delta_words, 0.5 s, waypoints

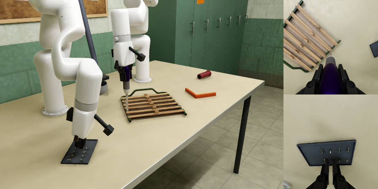R -228 458 713, -25 97 8, -17 4 -98, 8. L -78 304 1014, 6 100 -5, -54 -1 -84, 36. Camera 512, -1 37 93, 100 2 0

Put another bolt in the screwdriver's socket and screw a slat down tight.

R right 0 open 1 L up 1 close 36
